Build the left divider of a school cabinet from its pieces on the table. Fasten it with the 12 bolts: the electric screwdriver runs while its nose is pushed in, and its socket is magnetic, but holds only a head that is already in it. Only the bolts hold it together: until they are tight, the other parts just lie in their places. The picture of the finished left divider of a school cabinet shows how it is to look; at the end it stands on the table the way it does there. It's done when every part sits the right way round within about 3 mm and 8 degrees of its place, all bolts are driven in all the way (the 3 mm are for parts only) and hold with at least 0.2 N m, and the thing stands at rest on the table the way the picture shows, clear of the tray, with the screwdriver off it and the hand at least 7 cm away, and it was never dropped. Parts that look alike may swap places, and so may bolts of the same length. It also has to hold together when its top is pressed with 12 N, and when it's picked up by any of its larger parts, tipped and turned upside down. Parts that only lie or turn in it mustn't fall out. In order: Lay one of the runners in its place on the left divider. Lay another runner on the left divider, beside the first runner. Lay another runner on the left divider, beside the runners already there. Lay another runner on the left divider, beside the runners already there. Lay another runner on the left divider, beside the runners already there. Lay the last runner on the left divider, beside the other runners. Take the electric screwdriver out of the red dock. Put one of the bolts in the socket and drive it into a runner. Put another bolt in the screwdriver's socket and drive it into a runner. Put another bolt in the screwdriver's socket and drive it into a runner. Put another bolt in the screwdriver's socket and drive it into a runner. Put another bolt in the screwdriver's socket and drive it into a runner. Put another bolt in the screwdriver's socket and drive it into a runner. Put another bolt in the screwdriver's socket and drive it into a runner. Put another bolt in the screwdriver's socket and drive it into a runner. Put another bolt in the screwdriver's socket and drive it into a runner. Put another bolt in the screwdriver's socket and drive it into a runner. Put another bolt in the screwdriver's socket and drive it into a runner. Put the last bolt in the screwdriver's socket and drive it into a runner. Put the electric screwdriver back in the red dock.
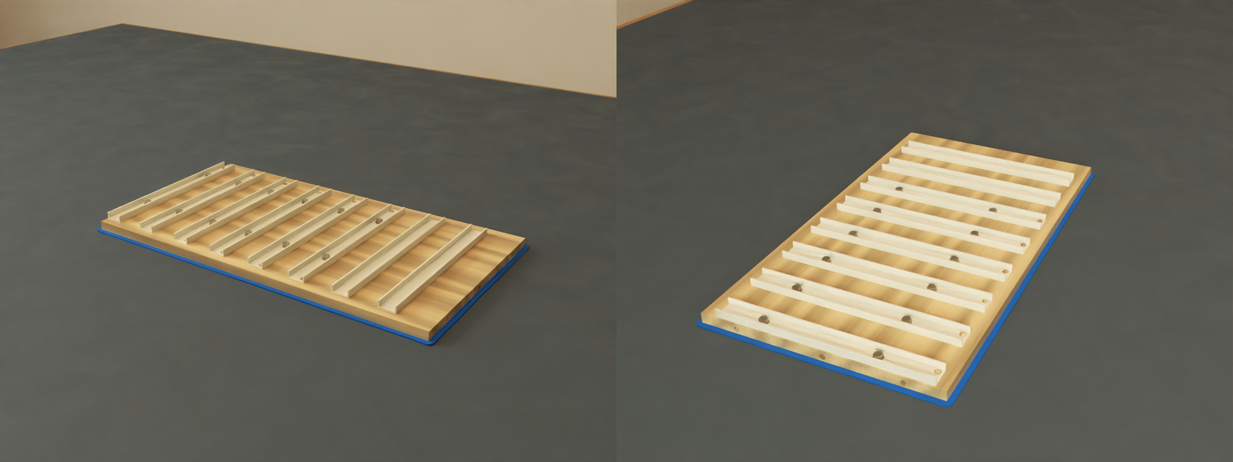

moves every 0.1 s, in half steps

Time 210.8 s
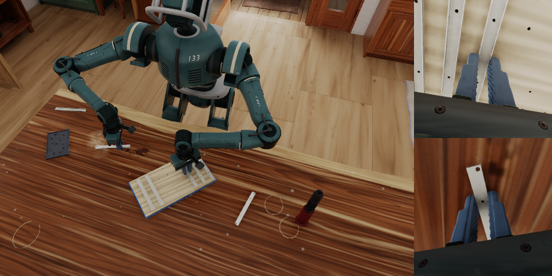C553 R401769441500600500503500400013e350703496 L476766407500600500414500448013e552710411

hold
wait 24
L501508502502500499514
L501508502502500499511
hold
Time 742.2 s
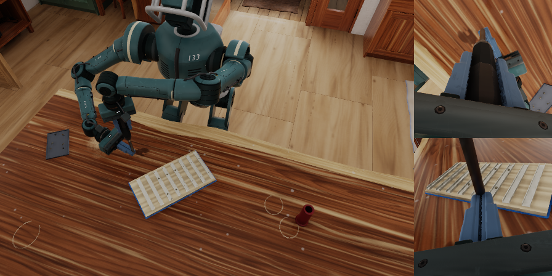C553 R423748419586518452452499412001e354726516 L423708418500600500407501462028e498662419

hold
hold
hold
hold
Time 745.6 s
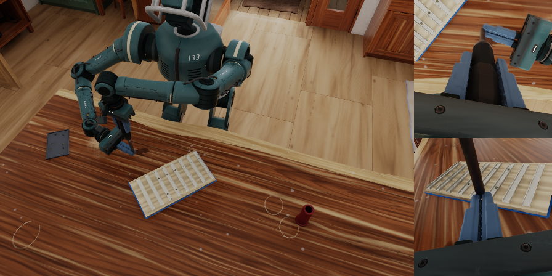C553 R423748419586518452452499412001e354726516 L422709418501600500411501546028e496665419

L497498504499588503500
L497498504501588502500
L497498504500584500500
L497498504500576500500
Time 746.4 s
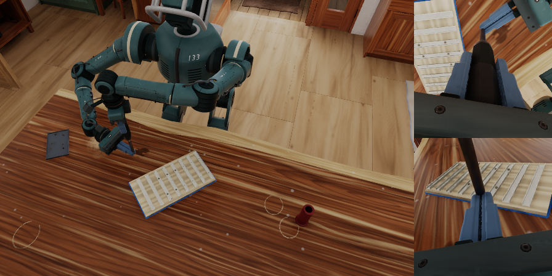C553 R423748419586518452452499412001e354726516 L422709420500600499479501598028e496667418

L500498500
hold
hold
hold
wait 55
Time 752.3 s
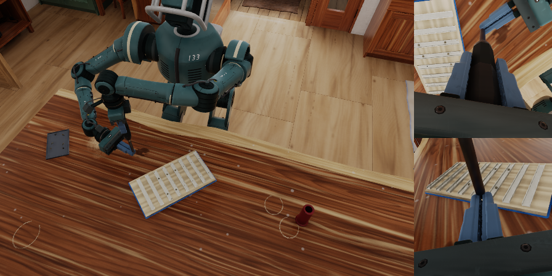C553 R423748419586518452452499412002e354726516 L422709420500600499479501598028e496667418

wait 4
R502502499500500500515
R502502499500500500506
R500500500 L500494500
L507482496
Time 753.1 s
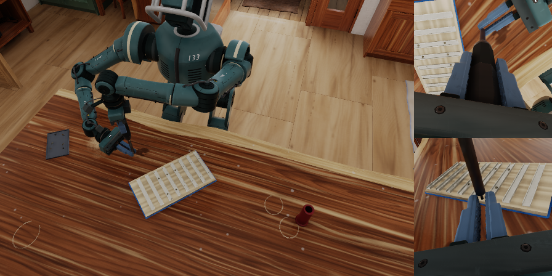C553 R423748419586518452452499412005e354726516 L422708420500600499479500598028e496667418

L520476492
L545486479
L568500465
L579512457502500499500
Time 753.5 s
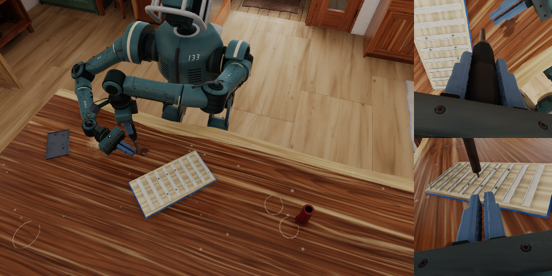C553 R423748419586518452452499412005e354726516 L431706415499600499479501598028e505667414

L581520456
L581522456
L581522456
L580524459
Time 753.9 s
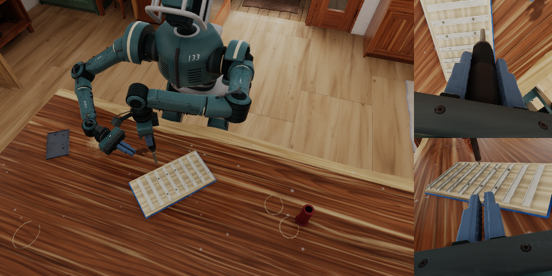C553 R423748419586518452452499412005e354726516 L449711406500600500479500598028e523671409

L578524460
L580524459
L579524457500500500500
L572528461e570514505
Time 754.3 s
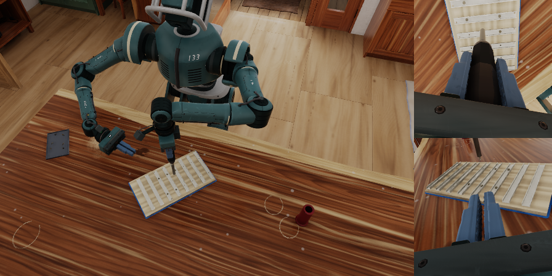C553 R423748419586518452452499412005e354726516 L466717397499600500479500598028e540675408

L560530467
L537528481
L516524492
L505512497
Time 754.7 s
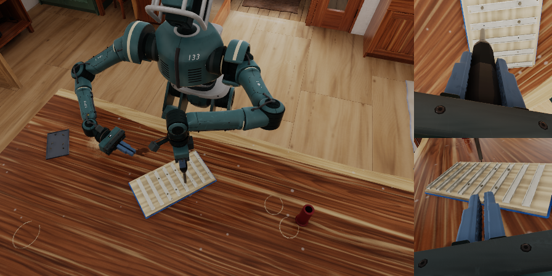C553 R423748419586518452452499412005e354726516 L475723392500600500479500598028e548678409

hold
hold
hold
hold
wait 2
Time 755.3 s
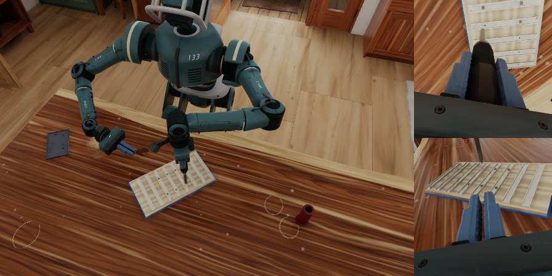C553 R423748419586518452452499412005e354726516 L475724392500600500479500598028e548679409

hold
hold
hold
hold
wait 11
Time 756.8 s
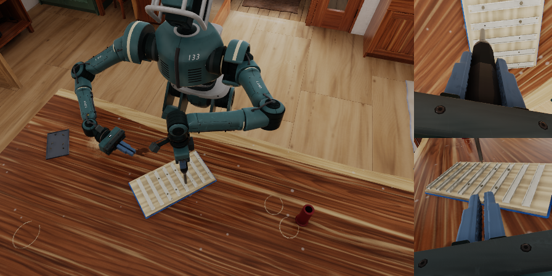C553 R423748419586518452452499412005e354726516 L475724392500600500479500598028e548679409

hold
hold
hold
hold
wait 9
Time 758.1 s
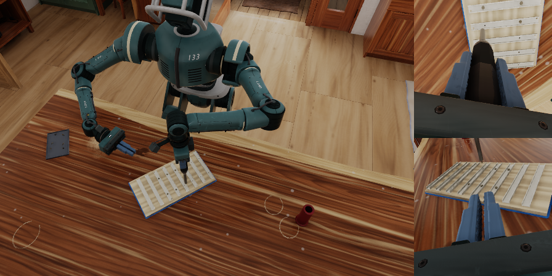C553 R423748419586518452452499412005e354726516 L475724392500600500479500598028e548679409

hold
hold
hold
hold
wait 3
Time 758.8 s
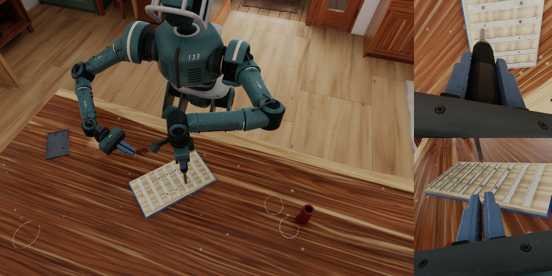C553 R423748419586518452452499412005e354726516 L475724392500600500479500598028e548679409

hold
hold
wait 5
L496502502
L491508505
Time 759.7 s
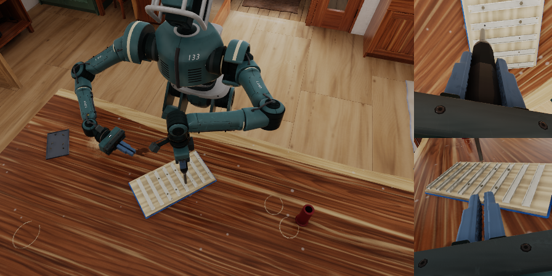C553 R423748419586518452452499412005e354726516 L475724392500600500479500598028e548679409

L492512506
L494510505
L495510503
L496508502
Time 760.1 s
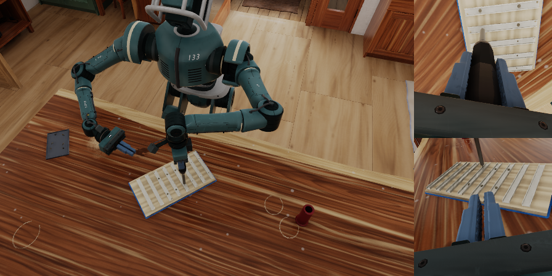C553 R423748419586518452452499412005e354726516 L474726393500600500479500598028e547680408

L500508500
L503508501
L503508501
hold
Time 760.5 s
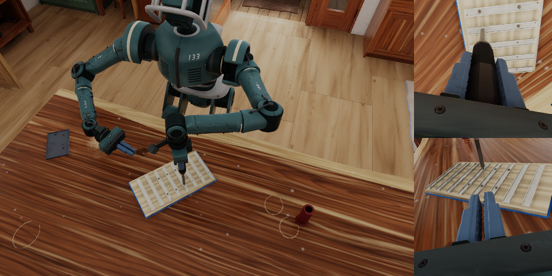C553 R423748419586518452452499412005e354726516 L474728393499600499479500598028e547681408

hold
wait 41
L504506498
L504504495
L506504495
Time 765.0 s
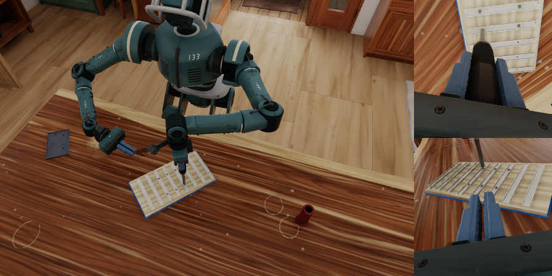C553 R423748419586518452452499412005e354726516 L474728392499600500479500598028e547681408

L504506494
L504506495
hold
L501504497
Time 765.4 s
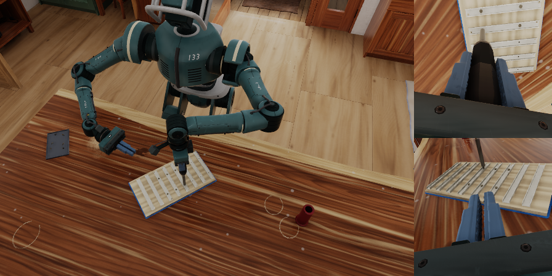C553 R423748419586518452452499412005e354726516 L474728392499600500479500598028e548681408

L499504498
L496504502
L497504504
L499504503500502500500
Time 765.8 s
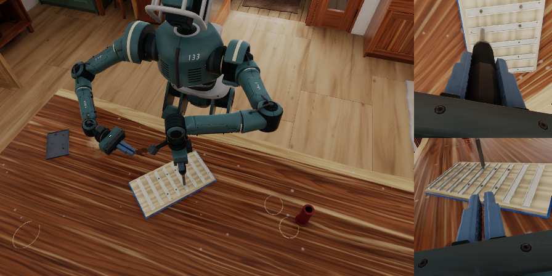C553 R423748419586518452452499412005e354726516 L474728392500600500479500598028e547680408

hold
L500506500
hold
hold
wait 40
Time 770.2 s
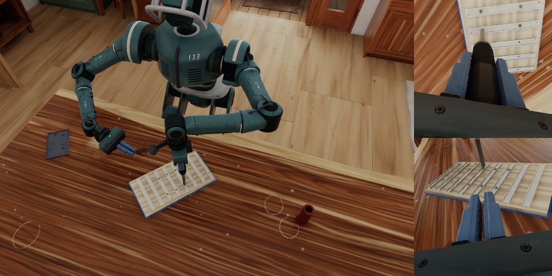C553 R423748419586518452452499412005e354726516 L474728392500600500480500598028e547681408

L501504502
L499498503
L498496505
hold
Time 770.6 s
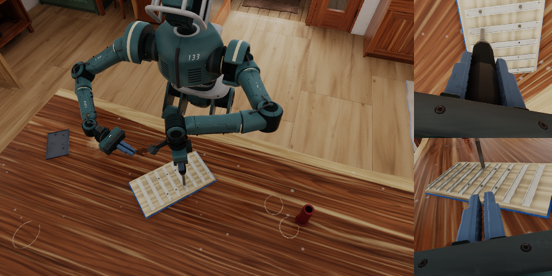C553 R423748419586518452452499412005e354726516 L474728393500600499480501598028e547681408

L497498504
L497498504
hold
L500498500
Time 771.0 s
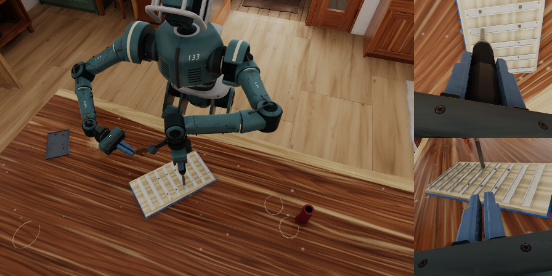C553 R423748419586518452452499412005e354726516 L473728393500600499480501598028e547681408

L502498499
L504498498
hold
L503498501
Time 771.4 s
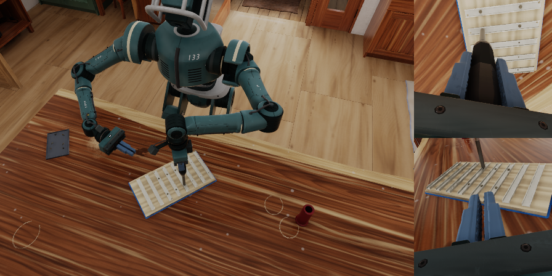C553 R423748419586518452452499412005e354726516 L474728392499600500480500598028e547681408

L501498502
hold
hold
hold
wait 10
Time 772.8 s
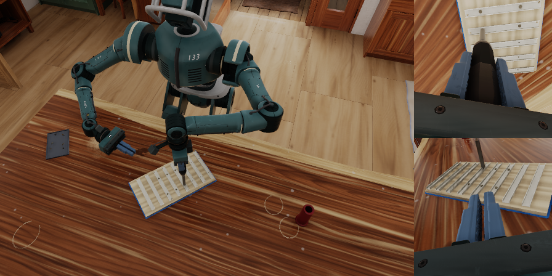C553 R423748419586518452452499412005e354726516 L474728392499600499480500598028e547681408

hold
hold
hold
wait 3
L501498502
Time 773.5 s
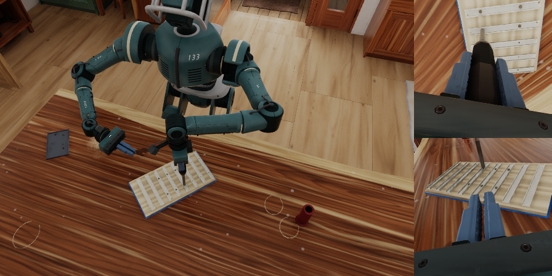C553 R423748419586518452452499412005e354726516 L474728392499600499480500598028e547681408

L501500502
L501504502
L501506502
L501508502
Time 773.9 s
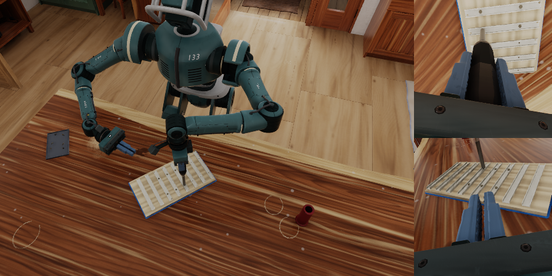C553 R423748419586518452452499412005e354726516 L474729393499600499480501598028e548681408

L500510500
L501512502
L501512502
L501512502
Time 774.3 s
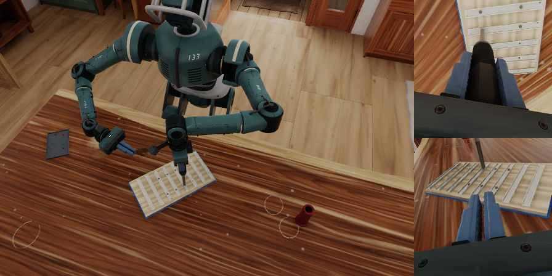C553 R423748419586518452452499412005e354726516 L474729393499600499480501598028e547681408

hold
L501512502
hold
hold
